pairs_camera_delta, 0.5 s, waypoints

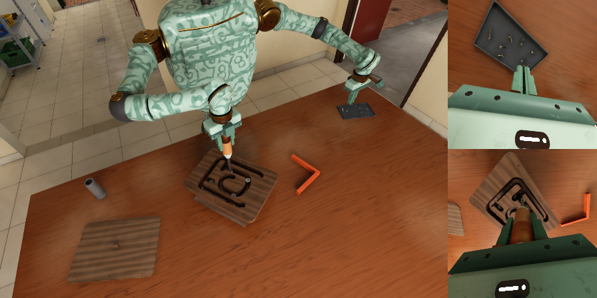R 7 -17 826, 11 65 75, 85 -46 27, 34. L 596 -227 1140, 8 65 76, -87 42 -26, 2. Base. Camera 840, -11 -65 -75

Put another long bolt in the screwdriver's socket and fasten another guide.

R: position x=+0 y=+4 z=+3 rotation rx=+0.3 ry=+0.0 rz=+0.0 grip=-10 | L: position x=-75 y=+19 z=-40 rotation rx=-3.9 ry=-38.8 rz=-34.2 grip=+2
